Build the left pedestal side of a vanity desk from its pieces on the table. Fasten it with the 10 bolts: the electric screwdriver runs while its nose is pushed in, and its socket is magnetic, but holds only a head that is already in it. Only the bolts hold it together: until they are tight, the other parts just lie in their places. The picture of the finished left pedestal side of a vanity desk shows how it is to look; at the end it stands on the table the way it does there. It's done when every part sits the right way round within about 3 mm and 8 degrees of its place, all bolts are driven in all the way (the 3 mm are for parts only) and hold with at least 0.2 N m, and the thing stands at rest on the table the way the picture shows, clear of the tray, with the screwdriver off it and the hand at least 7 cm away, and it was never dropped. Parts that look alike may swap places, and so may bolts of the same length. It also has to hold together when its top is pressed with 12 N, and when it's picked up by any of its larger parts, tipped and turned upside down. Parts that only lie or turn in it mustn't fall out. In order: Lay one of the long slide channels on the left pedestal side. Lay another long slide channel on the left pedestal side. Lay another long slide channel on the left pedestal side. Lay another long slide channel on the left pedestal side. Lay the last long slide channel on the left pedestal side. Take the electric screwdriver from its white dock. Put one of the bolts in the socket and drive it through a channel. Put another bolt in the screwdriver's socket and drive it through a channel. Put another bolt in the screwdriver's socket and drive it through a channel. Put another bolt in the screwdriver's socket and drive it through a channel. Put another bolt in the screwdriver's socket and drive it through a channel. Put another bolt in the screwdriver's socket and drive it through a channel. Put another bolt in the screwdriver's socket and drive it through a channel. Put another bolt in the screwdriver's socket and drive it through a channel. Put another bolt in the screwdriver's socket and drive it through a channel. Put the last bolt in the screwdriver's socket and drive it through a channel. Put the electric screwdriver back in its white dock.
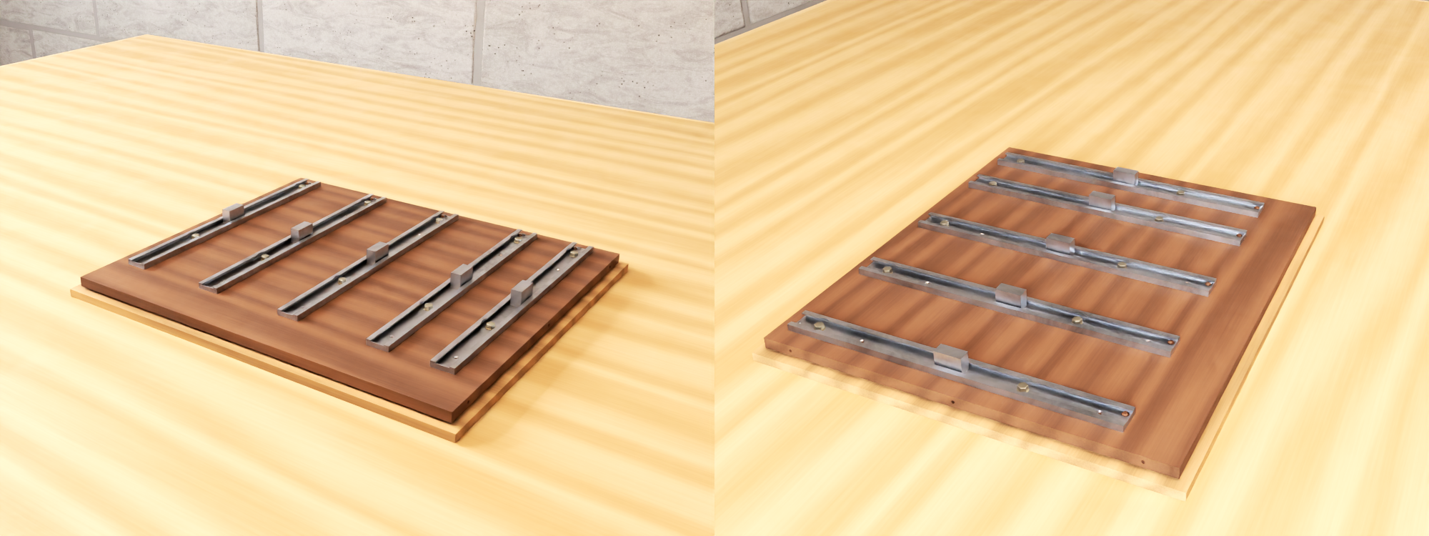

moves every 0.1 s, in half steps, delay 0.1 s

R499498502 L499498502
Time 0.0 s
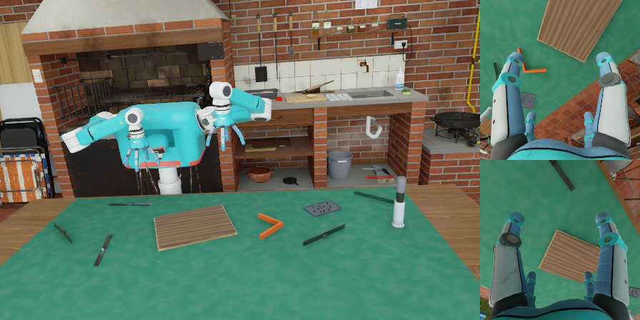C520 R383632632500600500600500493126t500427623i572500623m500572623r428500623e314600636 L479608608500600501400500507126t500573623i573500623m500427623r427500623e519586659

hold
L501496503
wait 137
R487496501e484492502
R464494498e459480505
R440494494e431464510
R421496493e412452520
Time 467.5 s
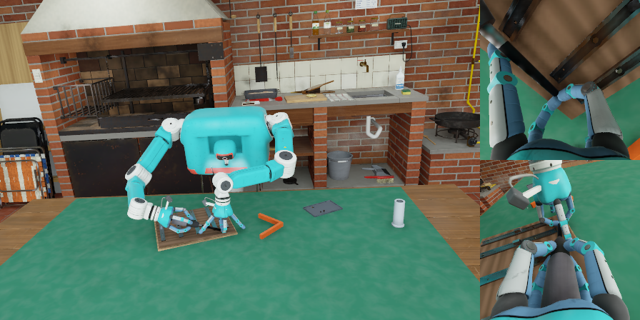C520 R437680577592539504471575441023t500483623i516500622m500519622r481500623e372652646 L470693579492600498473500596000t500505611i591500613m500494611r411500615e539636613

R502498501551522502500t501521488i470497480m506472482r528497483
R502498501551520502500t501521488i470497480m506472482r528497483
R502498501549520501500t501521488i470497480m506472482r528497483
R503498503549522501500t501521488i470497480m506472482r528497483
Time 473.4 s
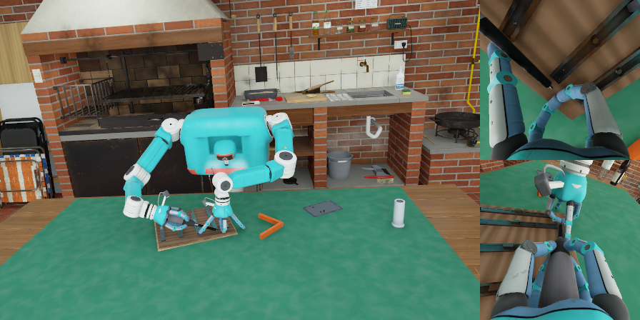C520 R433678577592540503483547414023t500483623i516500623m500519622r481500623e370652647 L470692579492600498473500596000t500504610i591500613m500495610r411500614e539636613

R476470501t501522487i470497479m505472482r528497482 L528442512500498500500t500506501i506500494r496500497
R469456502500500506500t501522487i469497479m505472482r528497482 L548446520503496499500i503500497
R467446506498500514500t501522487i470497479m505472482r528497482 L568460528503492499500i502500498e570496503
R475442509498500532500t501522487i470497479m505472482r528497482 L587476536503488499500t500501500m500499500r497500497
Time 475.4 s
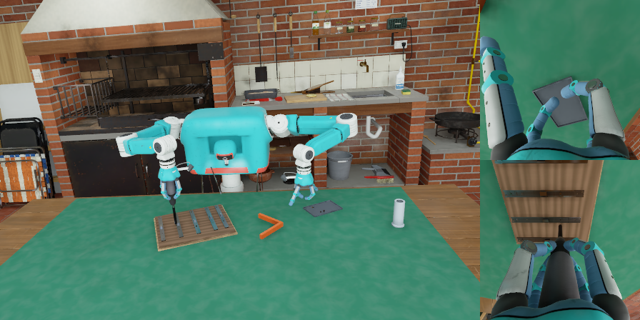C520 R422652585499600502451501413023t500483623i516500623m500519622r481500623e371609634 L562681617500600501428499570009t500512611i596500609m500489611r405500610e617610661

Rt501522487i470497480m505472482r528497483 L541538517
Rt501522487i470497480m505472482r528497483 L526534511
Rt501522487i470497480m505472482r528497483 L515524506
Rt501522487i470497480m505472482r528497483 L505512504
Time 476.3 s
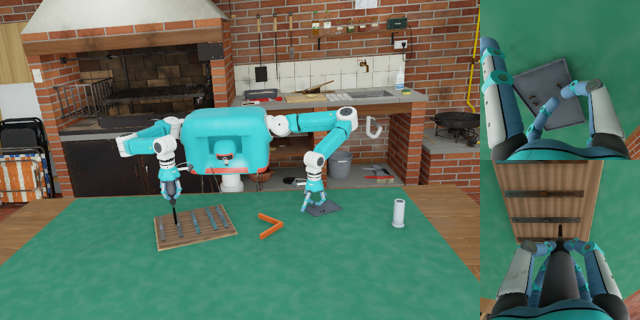C520 R422652585499600502452501413023t500483623i516500623m500519622r481500623e371609634 L572691622500600501426500567009t500512611i596500609m500489611r405500610e619607667

Rt501522487i470497480m505472482r528497483
Rt501522487i470497480m505472482r528497483
Rt501522487i470497480m505472482r528497483
Rt501522487i470497480m505472482r528497483
Rt501522487i470497480m505472482r528497483
Rt501522487i470497480m505472482r528497483
Rt501522487i470497480m505472482r528497483
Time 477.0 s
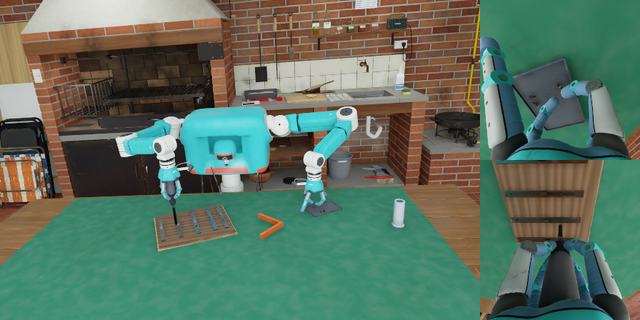C520 R422652585499600502451501413023t500483623i516500623m500519622r481500623e371609634 L572691622500600501426500567009t500512611i596500609m500489611r405500610e619607667

Rt501522487i470497480m505472482r528497483
Rt501522487i470497480m505472482r528497483
Rt501522487i470496480m505472482r528497483
Rt501522487i470496480m505472482r528497483
Rt501522487i470496480m505472482r528497483
Rt501522487i470496480m505472482r528497483
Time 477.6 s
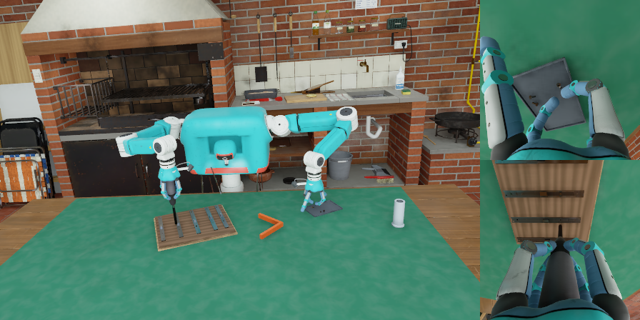C520 R422652585499600502451501413023t500483623i516500623m500519622r481500623e371609634 L572691622500600501426500567009t500512611i596500609m500489611r405500610e619607667

R501496503t501522487i470496480m505472482r528497483
R507506503t501522487i470496480m505472483r528497483
R513514505t501522487i470496480m505472483r528497483
R511516505t501522487i470496480m505472483r528497483
R505510504t501522487i470496479m505472482r528497483
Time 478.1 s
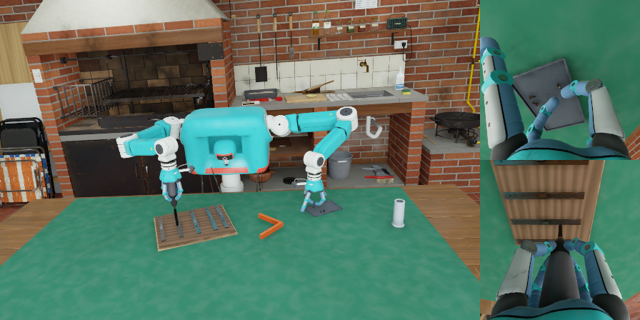C520 R423654585499600502452501413023t500483623i516500623m500519622r481500623e372611634 L572691622500600501426500567009t500512611i596500609m500489611r405500610e619607667

R502504505t501522487i470496480m505472482r528497483
R501498503t501522487i470496480m505472482r528497483
Rt501522487i470496480m505472482r528497483
Rt501522487i470496480m505472483r528497483
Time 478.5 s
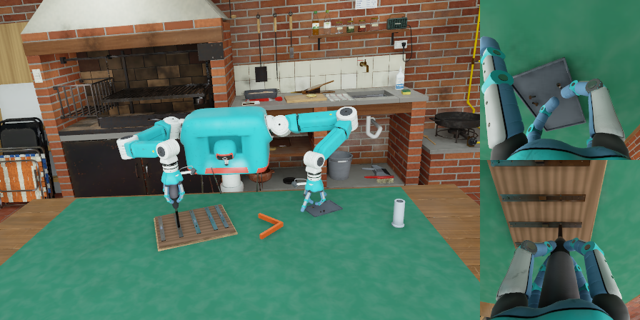C520 R424656586499600501452501413023t500483623i516500623m500519622r481500623e372612634 L572691622500600501426500567009t500512611i596500609m500489611r405500610e619607667

Rt501522487i470496480m505472483r528497483
Rt501522487i470496480m505472483r528497483
R501496503t501522487i470496479m505472482r528497483
R501502503t501522487i470496479m505472482r528497483
R501508503t501522487i470496480m505472482r528497483
R499514502t501522487i470496480m505472482r528497483
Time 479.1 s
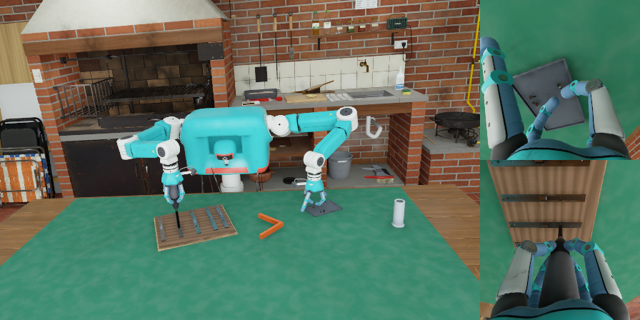C520 R424657586499600501451501413023t500483623i516500623m500519622r481500623e372612634 L572691622500600501426500567009t500512611i596500609m500489611r405500610e619607667

R499514502t501522487i470496480m505472482r528497483
R501514503t501521487i470496480m505472482r528497483
Rt501521487i470496480m505472482r528497483
R498508504t501522487i470496480m505472482r528497483
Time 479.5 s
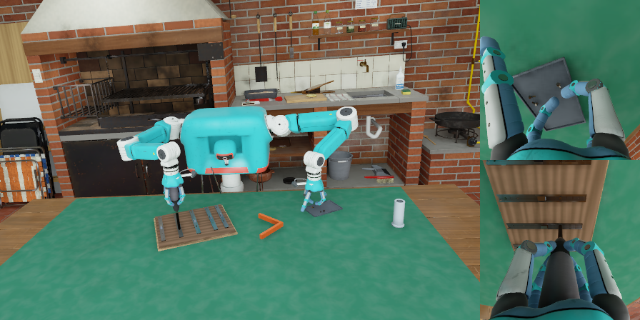C520 R424659586499600501452500413023t500483623i516500623m500519622r482500623e372614634 L572691622500600501426500567009t500512611i596500609m500489611r405500610e619607667

R498508504t501522488i470496481m505472483r528497483 L500496500
Rt501521488i471496481m505472483r528497483
R497508503t501522487i470496480m505472483r528497483
R497510501t501522487i470496480m505472483r528497483
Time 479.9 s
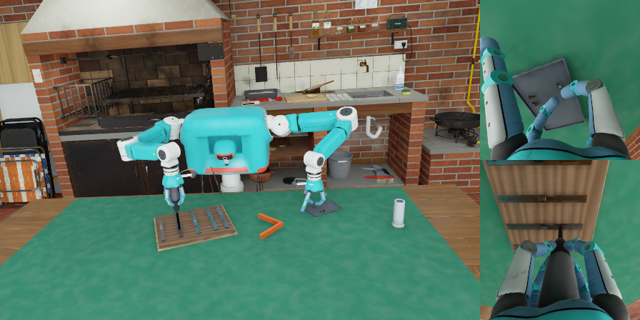C520 R424659586499600501452500413023t500483623i516500623m500519622r482500623e372614634 L572691622500600501426500567009t500512611i596500609m500489611r405500610e619607667

Rt501522487i470496480m505472483r528497483
Rt501522487i471496481m505472483r528497483
Rt501522487i471496481m505472483r528497483
Rt501522487i470496480m505472483r528497483
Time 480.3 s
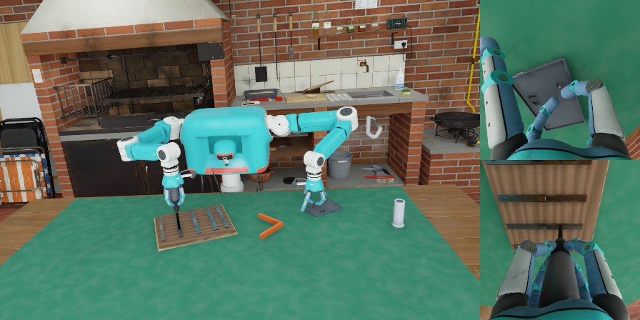C520 R424660586499600501452500413023t500483623i516500623m500519622r482500623e372614634 L572691622500600501426500567009t500512611i596500609m500489611r405500610e619607667

Rt501522487i470496480m505472483r528497483
Rt501522487i470496480m505472483r528497483e504538500
Rt501522487i471496481m505472483r528497483
R499510502t501522487i470496480m505472483r528497483
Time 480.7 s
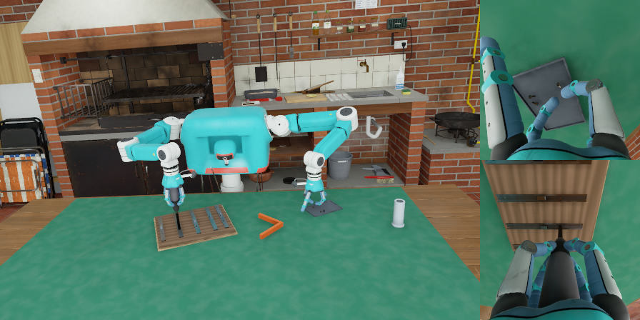C520 R424660586499600501452500412023t500483623i516500623m500519622r482500623e372617634 L572691622500600501426500567009t500512611i596500609m500489611r405500610e619607667

Rt501522487i470496480m505472483r528497483
Rt501522487i470496481m505472483r528497483
Rt501522487i471496481m505472483r528497483
Rt501522487i471496481m505472483r528497483
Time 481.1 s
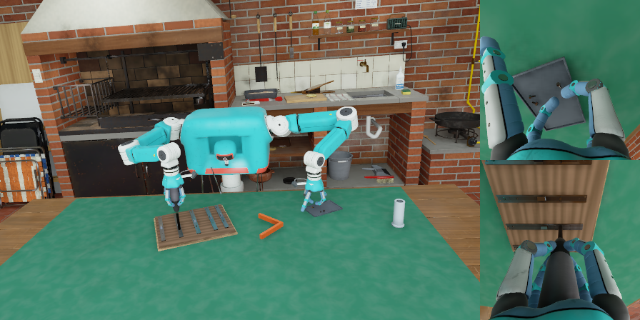C520 R424660586499600501452500412023t500483623i516500623m500519622r482500623e372618634 L572691622500600501426500567009t500512611i596500609m500489611r405500610e619607667

Rt501522487i470496480m505472483r528497483
Rt501522487i470496480m505472483r528497483
R499510502t501522487i470496480m505472483r528497483 L498500499
Rt501522487i471496481m505472483r528497483 L497506501
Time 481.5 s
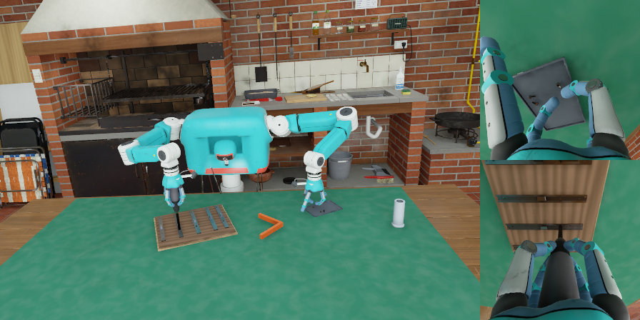C520 R424660586499600501452500413023t500483623i516500623m500519622r482500623e372618634 L572691622500600501426500567009t500512611i596500609m500489611r405500610e619607667

Rt501522487i471496481m505472483r527497483 L496508500
Rt501522487i470496480m505472483r527497483 L496508500
Rt501522487i470496480m505472483r527497483 L497508501
Rt501522487i471496481m505472483r527497484 L499508502
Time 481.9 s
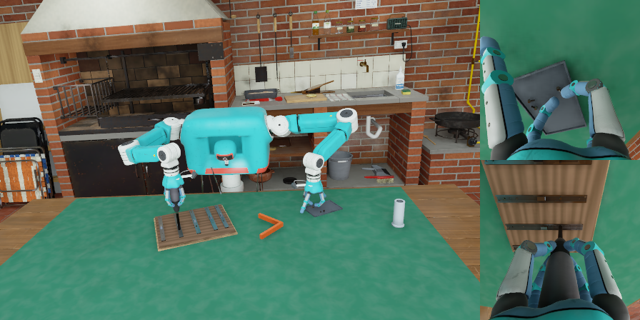C520 R425660586499600501452500413023t500483623i516500623m500519622r482500623e372618634 L571693622500600501426500567009t500512611i596500609m500489611r405500610e619609666

Rt501522487i471496481m505472483r527497483 L500506500
Rt501522487i471496481m505473483r527497484 L501506498
Rt501522487i471496481m505472483r527497483 L499506497
Rt501522487i471496481m505472483r527497484 L498506499
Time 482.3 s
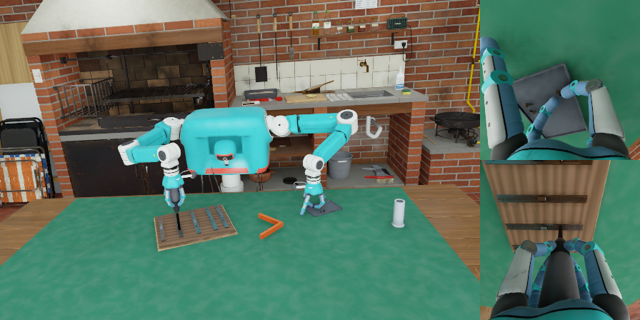C520 R425660586499600501452500412023t500483623i517500623m500519622r482500623e372618634 L571695622500600501426500567009t500512611i596500609m500489611r405500610e619610666

Rt501522487i471496481m505472483r527497484 L500496500
Rt501522487i471496481m505473483r527497484
Rt501522487i471496481m505473483r527497484
Rt501522487i471496481m505473483r527497484
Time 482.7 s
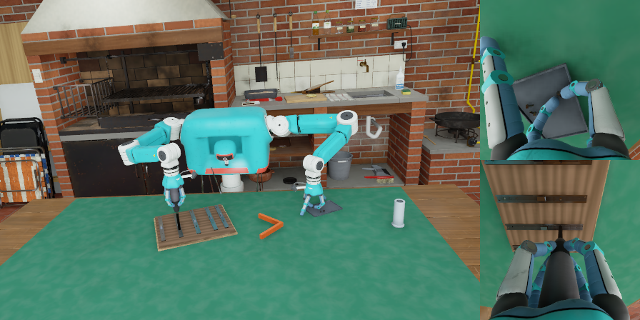C520 R425660586499600501452500412023t500483623i517500623m500519622r482500623e372618634 L571695621500600501426500567009t500511611i596500609m500489611r405500610e619611666

Rt501522487i471496481m505473483r527497484
Rt501522487i471496481m505473483r527497484
Rt501522487i471496481m505473484r527497484
Rt501522487i471496481m505473484r527497484
Rt501522487i471496481m505473484r527497484 Lt500495500m500505500r498500498
Rt501522487i471496481m505473484r527497484
Rt501522487i471496481m505473484r527497484 L500498500t500495500m500505500
Rt501522487i471496481m505473484r527497484 Lt500495500m500505500
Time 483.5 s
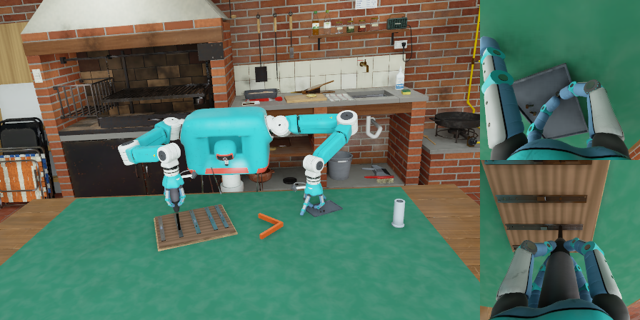C520 R425660586499600501452500413023t500483623i517500623m500519622r482500623e372618634 L571695621500600501426500567003t500508611i596500609m500492611r406500610e619611666

Rt501522487i471496481m505473484r527497484 Lt500499499m500502498r498500498
Rt501522487i471496481m505473484r527497484 Lt500498498i498500502m500504497r501500500
Rt501522487i471496481m505473484r527497484 Lt500497498i497500503m500504497r502500501
Rt501522487i471496481m505473484r527497484 Li496500503r502500501
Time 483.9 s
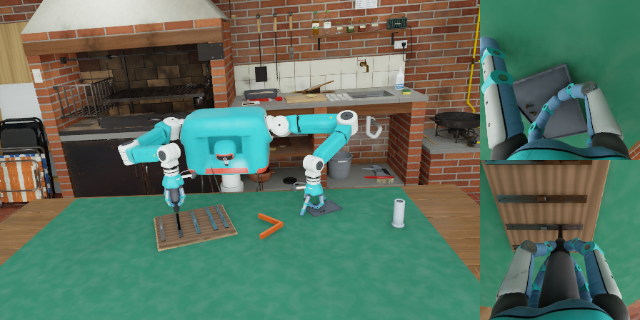C520 R425660586499600501452500413023t500483623i517500623m500519622r482500623e372618634 L571695621500600501426500567000t500506611i596500609m500494611r406500611e619611666

Rt501522487i471496481m505473484r527497484 Lt500497499i497500503
Rt501522487i471496481m505473484r527497484 Li498500502r499500499
Rt501522487i471496481m505473484r527497484 Li496500503
Rt501522487i471496481m505473484r527497484 Li498500502
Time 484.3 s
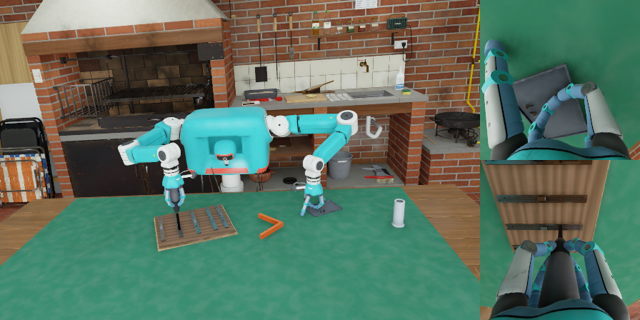C520 R425660586499600501452500413023t500483623i517500623m500519622r482500623e372618634 L571695621500600501426500567000t500505611i592500612m500494611r412500615e619611666

Rt501522487i471496481m505473484r527497484 Li499500500
Rt501522487i471496481m505473484r527497484
Rt501522487i471496481m505473484r527497484
Rt501522487i471496481m505473484r527497484
Rt501522487i471496481m505473484r527497484
Rt501522487i471496481m505473484r527497484
Rt501522487i471496481m505473484r527497484
Rt501522486i471496481m506473484r527497484
Rt501522486i471496481m506473484r527497484
Rt501522486i471496481m506473484r527497484
Rt501522487i471496481m506473484r527497484 Lm500504498
Rt501522487i471496481m506473484r527497484
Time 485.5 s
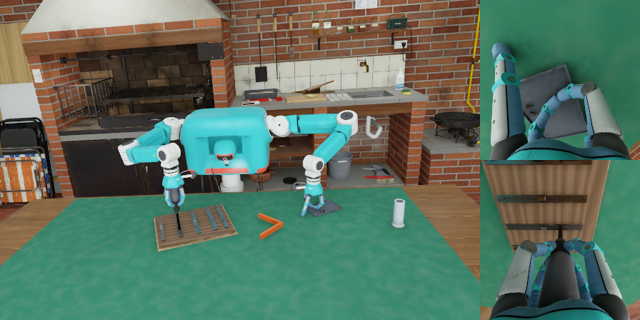C520 R424660586499600501452500413023t500483623i517500623m500519622r482500623e372618634 L571695621500600501426500567000t500505611i588500615m500494611r412500616e619611666

Rt501522487i471496481m506473484r527497484
Rt501522487i471496481m506473484r527497484
Rt501522487i471496481m506473484r527497484 Lt500497498
Rt501522487i471496481m506473484r527497484
Rt501522486i471496480m506473483r527497484
Rt501522486i471496480m506473483r527497484
Rt501522486i471496480m506473483r527497484
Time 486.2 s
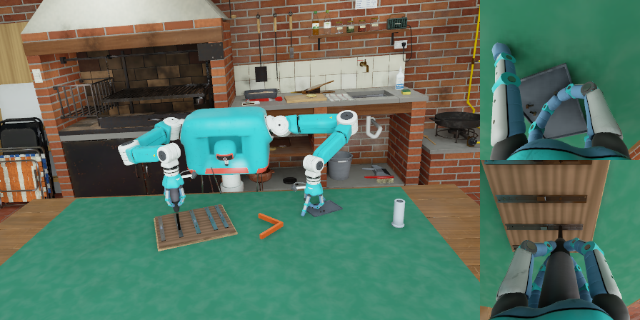C520 R424660586499600501452500413023t500483623i517500623m500519622r482500623e372618634 L571695621500600501426500567000t500505611i588500615m500494612r412500616e619611666

Rt501522487i471496481m506473484r527497484
Rt501522487i471496481m506473484r527497484
Rt501522487i471496481m506473484r527497484
Rt501522487i471496481m506473484r527497484
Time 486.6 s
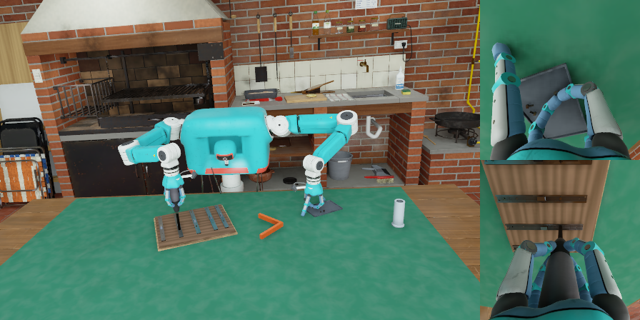C520 R424660586499600501452500413023t500483623i516500622m500519622r482500623e372618634 L571695621500600501426500567000t500505611i588500615m500494612r412500616e619611666

Rt501522487i471496481m506473484r527497484
R497504501t501522486i471496481m506473484r527497484 L500494500
R497498503t501522486i471496481m506473484r527497484 L498482499
R497484503t501522487i471496481m506473484r527497485 L493464495
R498468504t501522487i471496481m506473484r527497484 L486448492
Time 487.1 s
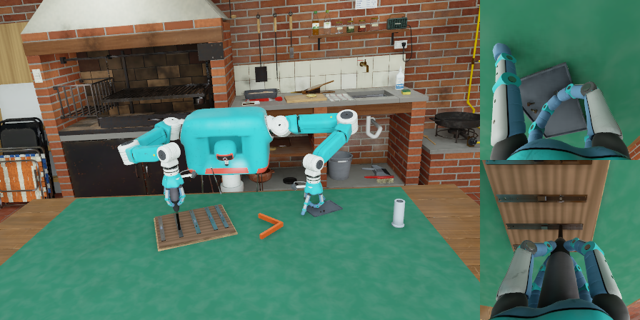C520 R424660586499600501452500413023t500483623i516500622m500519622r482500623e372618634 L571694621500600501426500567000t500505611i587500616m500494612r412500616e619610666

R497458501500500494500t501522486i470496479m506473483r527497483e490468502 L473440487
R496456498500500480500t501522486i469496479m506473483r527497483 L460440486500502500500
R492478494500500463500t501522486i470496479m506473483r527497483e461504521 L441452480499508502500
R488506488502500444500t501522486i471496480m506473483r527497483 L423468472499512502500t500498498
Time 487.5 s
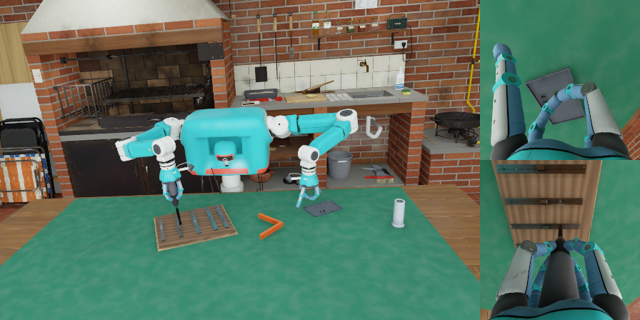C520 R424653586509600501452505413023t500483623i516500623m500519622r481500623e370614635 L564681618500600501427500568000t500505611i587500616m500494612r412500616e618608663

R484526487502500434500t501522486i471496480m506473483r527497483 L411482465499514502500
R481536488502500427500t501522486i470496480m506473483r527497483 L403490462498516504500
R482536490502500427500t501522486i470496480m506473483r527497483 L402494459498518504500
R484536491500500426500t501522486i470496480m506473483r527497483 L404496460498518504500
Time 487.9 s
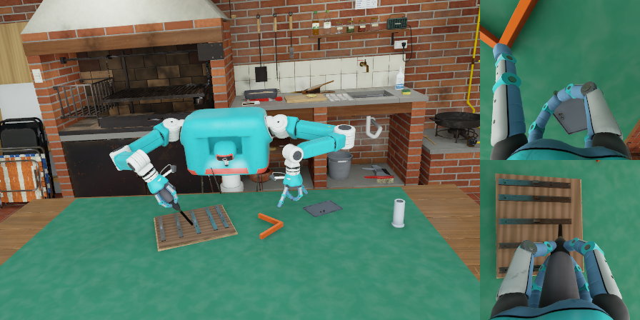C520 R421659583556583503461529413023t500483623i516500623m500519622r481500623e359627643 L544678610498600500435499576000t500505611i587500616m500494612r412500616e611622647

R490538487501500431500t501522486i470496480m505473483r527497483 L402496459498518504500
R499542487501502440500t501522486i470496480m505472483r527497483 L402498459497518503500
R517544490500500452500t501522486i470496479m505472483r527497483 L403500462497518503500
R535548493501500472500t501522486i470496479m505472483r527497483 L405502463497518503500
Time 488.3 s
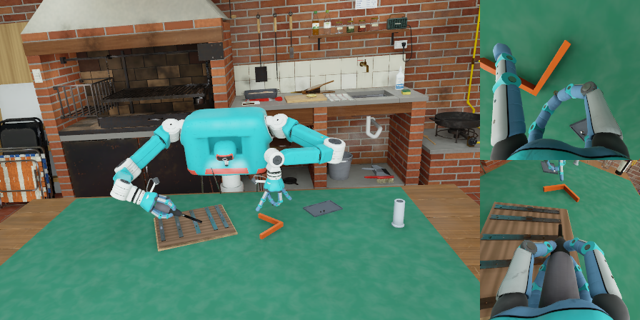C520 R421668580588547503479545413023t500483622i516500623m500519622r481500623e359645649 L523678601496600500446498584000t500505611i587500616m500494612r412500616e594631630

R549544492501500487500t501522486i470496479m505472483r527497483 L408502462497518503500
R551538493t501522486i470496479m505472483r527497483 L411500463498518504500m500504497
R539526495t501522486i470496479m505472483r527497483 L409498464498518504500
R527514498t501522486i470496479m505472483r527497483 L402496466497518503500
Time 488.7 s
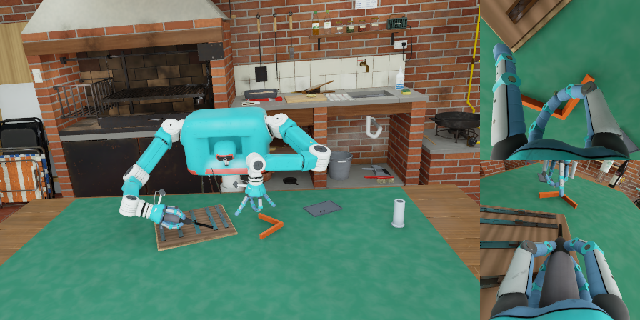C520 R431677578592538503483548414023t500483622i516500623m500519622r481500623e368653648 L503679592494600500458498591000t500505611i587500616m500494612r412500615e576634619

R514506502t501522487i470496480m505472483r527497483 L402498466497518503500
R506500502t501522487i470496480m505472483r527497483 L406502465497516503500
Rt501522486i470496479m505472483r527497483 L420510469497512503500
Rt501522486i470496479m505472483r527497483 L435520473497508503500
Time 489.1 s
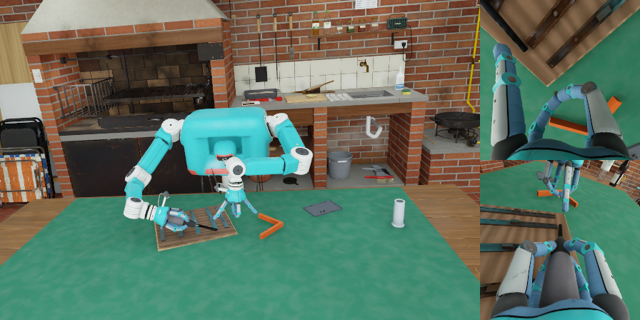C520 R434679577592538503483547414023t500483623i516500623m500519622r481500623e371654647 L482680584492600499470499595000t500505611i587500616m500494612r412500615e555633612

Rt501522486i470496479m505472483r527497483 L452530480497504501500
Rt501522487i470496480m505472483r527497483 L463536485
Rt501522487i470496480m505472483r527497483 L474534489
Rt501522487i470496480m505472483r527497483 L483524493
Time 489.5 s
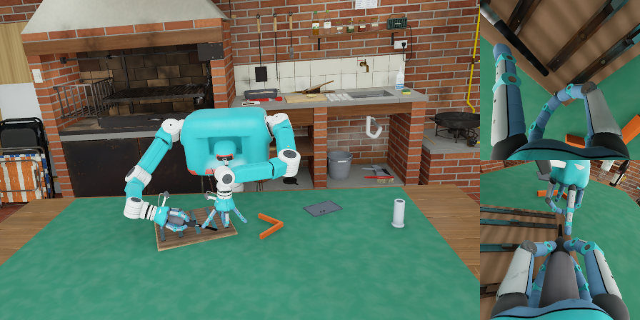C520 R434679577592539503483547414023t500483623i516500623m500519622r481500623e371654647 L472687580492600498473500596000t500505611i587500616m500494612r412500615e543635612

Rt501522486i470496479m505472483r528497483 L493516497
Rt501522486i470496479m505472483r528497483 L497512501
Rt501522487i470496480m505472483r528497483 L499510502
Rt501522487i470496480m505472483r528497483 L499508502
